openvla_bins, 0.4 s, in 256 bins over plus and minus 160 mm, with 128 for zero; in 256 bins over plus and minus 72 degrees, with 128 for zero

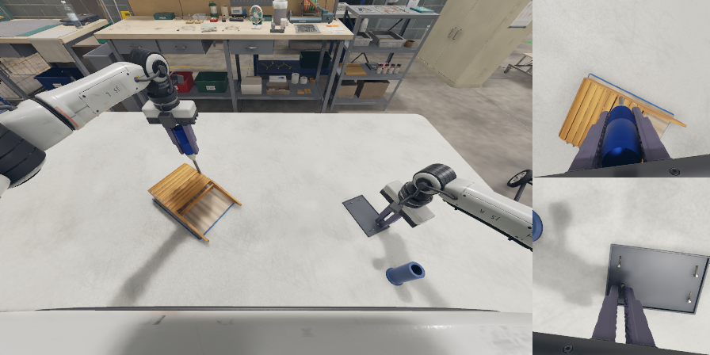R 412 158 632, 5 60 80, -35 -74 57, 10. L -265 -95 608, 0 61 79, 100 1 0, 37. Base. Head 0 52. Camera 611, 0 -62 -79

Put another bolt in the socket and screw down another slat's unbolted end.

128 128 128 128 128 128 1 128 128 128 128 128 128 0 128 128 128 128 128
